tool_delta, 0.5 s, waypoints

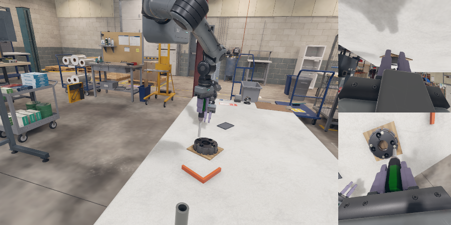R 179 300 890, 0 100 1, -76 1 -65, 28. L 283 486 1201, -21 72 -66, 95 0 -31, 18. Base. Camera 549, 1 34 94, 100 -4 0

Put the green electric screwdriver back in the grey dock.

R512517496500500504472 L500500500 B500500500
